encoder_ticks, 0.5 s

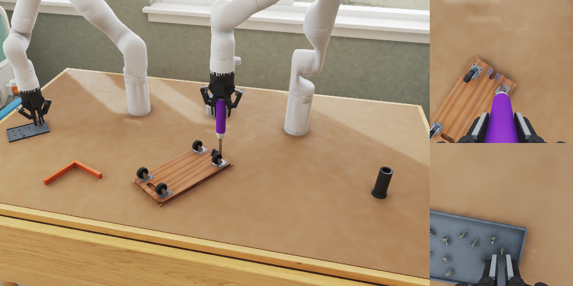R joints -49 37 11 116 -13 29 -58, 279 -662 38, 0 0 -100, -80 60 0, 8. L joints -6 29 -67 106 30 64 108, 339 82 215, 0 -1 -100, 0 100 -1, 37. Camera 1430 303 868, -80 -18 -57, -22 98 0
1491,2465,2171,3364,1898,2377,1392,8,1985,2382,1285,3258,2385,2779,3272,37

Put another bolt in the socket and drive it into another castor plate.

1486,2482,2162,3369,1895,2354,1403,9,1985,2384,1287,3261,2388,2775,3272,27
